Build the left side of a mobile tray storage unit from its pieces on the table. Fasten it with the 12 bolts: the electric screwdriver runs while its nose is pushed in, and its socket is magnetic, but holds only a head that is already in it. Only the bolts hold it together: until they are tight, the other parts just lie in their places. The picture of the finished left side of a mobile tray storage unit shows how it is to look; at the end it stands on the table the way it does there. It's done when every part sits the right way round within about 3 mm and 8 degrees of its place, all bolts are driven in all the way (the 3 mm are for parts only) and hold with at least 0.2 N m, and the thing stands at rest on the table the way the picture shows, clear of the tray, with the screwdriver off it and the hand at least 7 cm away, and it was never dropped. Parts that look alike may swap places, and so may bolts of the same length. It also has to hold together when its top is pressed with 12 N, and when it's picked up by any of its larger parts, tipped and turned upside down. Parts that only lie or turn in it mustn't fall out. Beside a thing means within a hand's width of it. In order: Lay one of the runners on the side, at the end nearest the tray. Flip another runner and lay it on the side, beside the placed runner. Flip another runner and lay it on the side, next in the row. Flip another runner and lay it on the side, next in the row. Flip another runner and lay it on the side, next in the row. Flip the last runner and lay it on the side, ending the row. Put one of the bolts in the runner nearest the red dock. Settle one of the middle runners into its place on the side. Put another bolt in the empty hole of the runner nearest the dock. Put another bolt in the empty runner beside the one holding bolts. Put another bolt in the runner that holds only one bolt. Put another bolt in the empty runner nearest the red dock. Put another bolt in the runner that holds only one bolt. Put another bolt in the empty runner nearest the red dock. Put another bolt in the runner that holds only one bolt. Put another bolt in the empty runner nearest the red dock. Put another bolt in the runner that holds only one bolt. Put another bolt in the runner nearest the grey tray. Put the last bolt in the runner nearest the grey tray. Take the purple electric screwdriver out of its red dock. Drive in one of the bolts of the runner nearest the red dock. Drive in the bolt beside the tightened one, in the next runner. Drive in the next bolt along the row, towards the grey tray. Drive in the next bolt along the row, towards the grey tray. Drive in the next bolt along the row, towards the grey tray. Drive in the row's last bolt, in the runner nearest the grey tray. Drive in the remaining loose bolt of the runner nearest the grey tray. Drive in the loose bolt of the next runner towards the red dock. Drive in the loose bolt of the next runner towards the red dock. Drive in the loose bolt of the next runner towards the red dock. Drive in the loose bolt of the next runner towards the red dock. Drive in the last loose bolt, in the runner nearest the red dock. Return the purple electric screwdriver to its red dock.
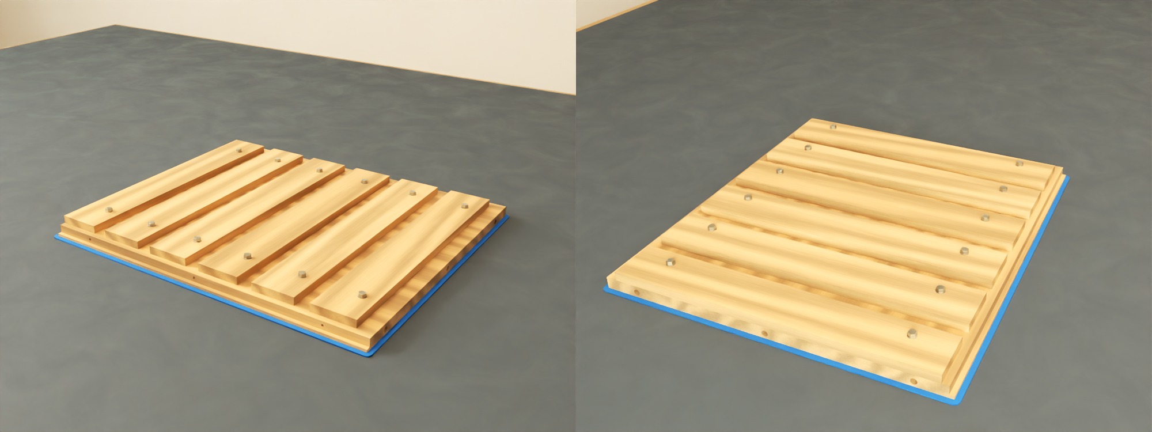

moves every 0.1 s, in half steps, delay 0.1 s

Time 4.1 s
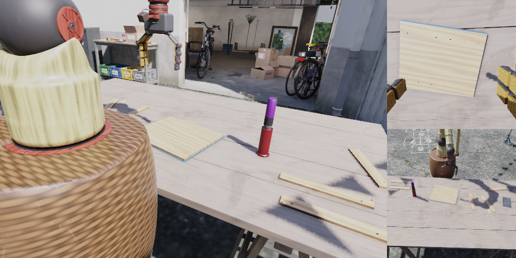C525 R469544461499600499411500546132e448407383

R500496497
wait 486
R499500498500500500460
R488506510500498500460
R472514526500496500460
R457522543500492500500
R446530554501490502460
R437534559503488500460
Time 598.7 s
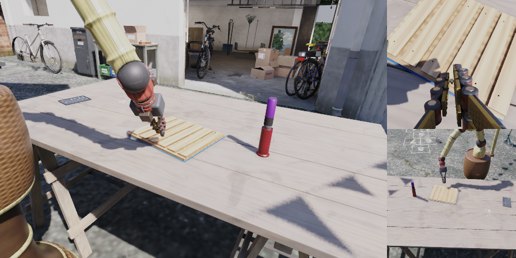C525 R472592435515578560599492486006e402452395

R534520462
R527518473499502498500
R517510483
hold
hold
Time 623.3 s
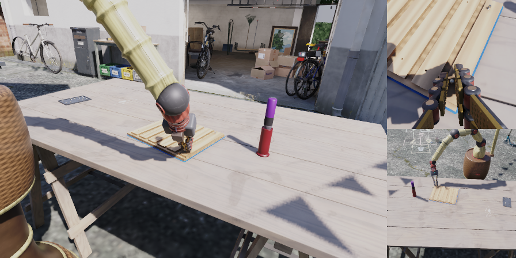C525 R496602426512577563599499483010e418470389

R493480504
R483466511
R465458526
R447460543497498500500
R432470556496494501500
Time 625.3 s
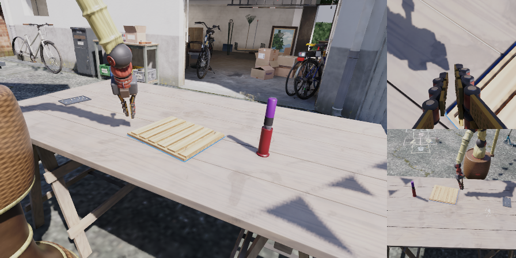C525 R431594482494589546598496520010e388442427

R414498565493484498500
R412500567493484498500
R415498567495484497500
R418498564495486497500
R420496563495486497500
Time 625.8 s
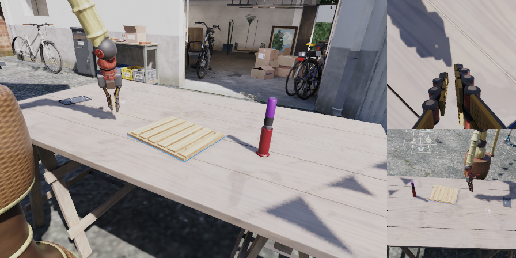C525 R409594500491592538594495534010e377439441

R420496563493484498500
R423500563493484498500
R424502565495484497500
R422504566495484497500
R422500569496486495500
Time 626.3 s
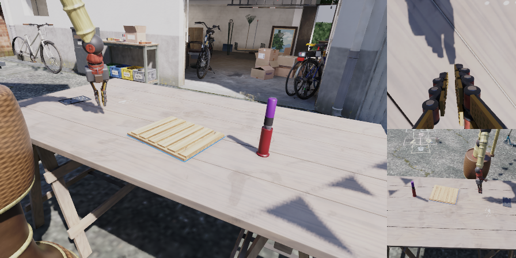C525 R391595515490595530589495546010e367437455

R419498569496486495500
R418496567495484497500
R421496565495484497500
R423496563496484495500
R424494562496486495500
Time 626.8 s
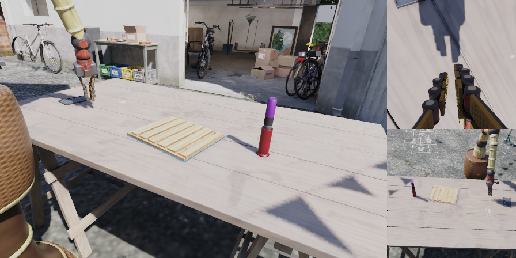C525 R367596536490597523580494559010e355438471

R424494562496486495500
R425498564496484495500
R425500564496484495500
R424496565496484495500
R421498565496486495500
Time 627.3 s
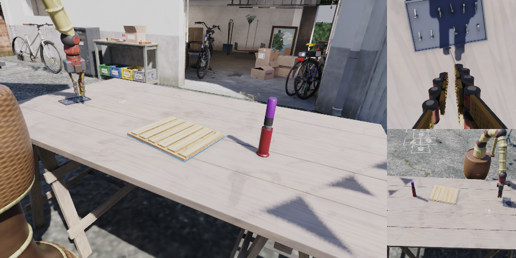C525 R346596553493598517571493570010e341442482

R423506563498488494500
R429518558499490496500
R441528551
R459534539
R478532518
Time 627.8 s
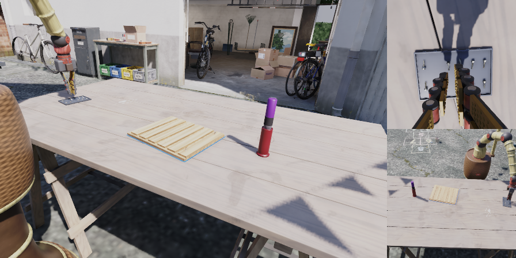C525 R327600570496599513563493577010e329452492

R490524503
hold
hold
hold
hold
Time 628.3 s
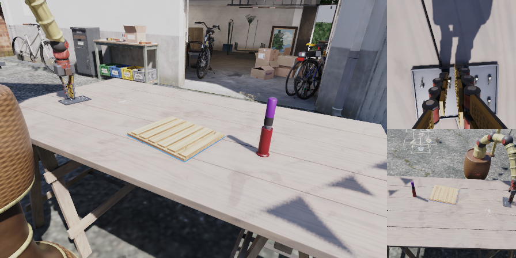C525 R324606573496599513563493577010e327457494

R502498499
hold
hold
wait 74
R501498494
R498500491
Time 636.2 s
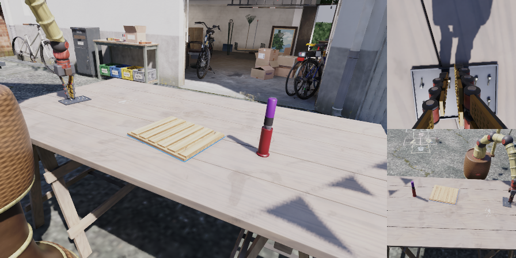C525 R324606573495599514563492577010e327457494

R497500490
R498498491
R499500493
hold
R499502496
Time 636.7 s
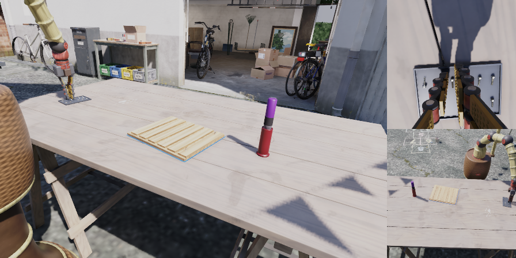C525 R323607571495599514563492577010e326457494

R499502496
R499502496
R500500497
hold
R502498496
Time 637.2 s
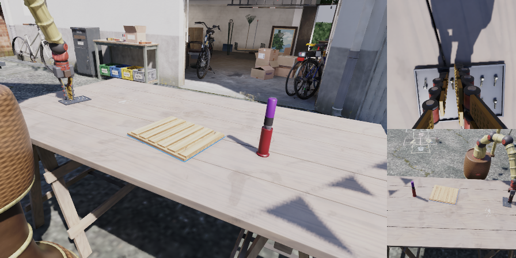C525 R323608571495599514563492577010e326458495

hold
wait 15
R500496497
R500494497
R500490497
R502486499
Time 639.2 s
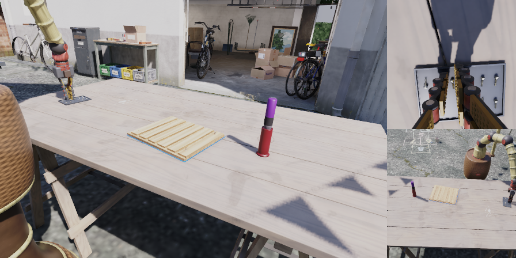C525 R323608571495599513563492577010e326458495

R499486498
R500490500
R503496500
R503500500
R500502497
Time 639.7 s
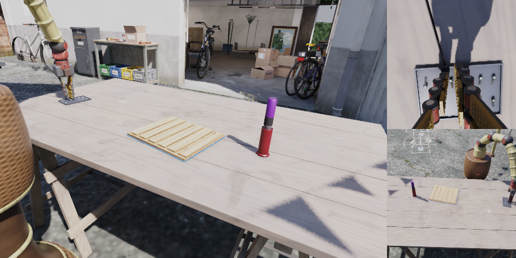C525 R323607571495599514563492577010e326457494

R500500497
R502500496
R502502496
R500502497
hold
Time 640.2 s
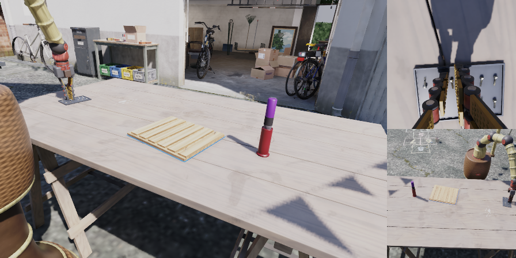C525 R323608571495599514563492577010e326458495

hold
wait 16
R502494499
R500490497
R500486497
R500488497
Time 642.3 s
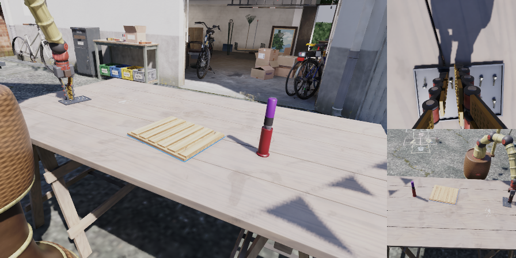C525 R323607571495599514563492577010e326458495

R502492499
R503496500
hold
R503500497
R502500496
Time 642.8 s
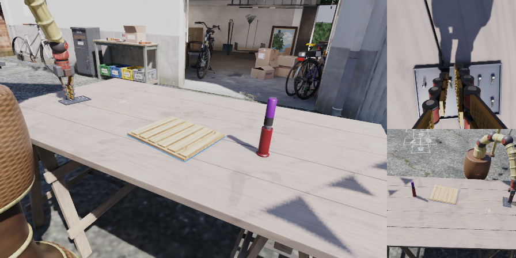C525 R323607572495599514563492577010e327457494

R500502497
R502500499
R502502499
hold
hold
